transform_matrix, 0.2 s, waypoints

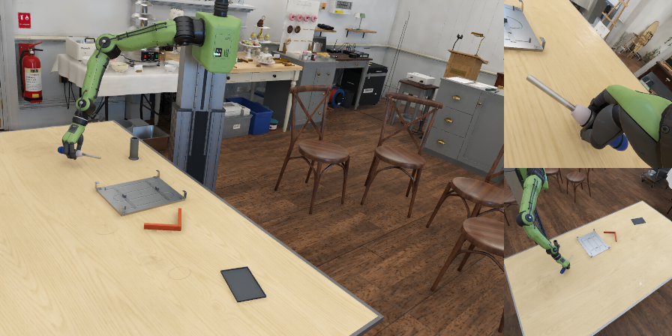R 149 -626 805, -8 4 -100, 76 -65 -8, 6, tips 16 37 122, 23 59 124, 7 58 123, -10 43 56. Base. Camera 2065 -723 1657, -82 41 -40, 38 91 15
matrix: 0.650 0.756 -0.079 0.149 0.760 -0.649 0.038 -0.626 -0.023 -0.085 -0.996 0.805; gripper: 0.006; thumb: 0.016 0.037 0.122; index: 0.023 0.059 0.124; middle: 0.007 0.058 0.123; ring: -0.010 0.043 0.056
base: 0.000 0.000 0.000

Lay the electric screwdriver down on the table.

matrix: 0.650 0.756 -0.079 0.149 0.759 -0.649 0.038 -0.626 -0.023 -0.085 -0.996 0.806; gripper: 0.000; thumb: 0.017 0.058 0.114; index: 0.022 0.047 0.120; middle: 0.006 0.050 0.119
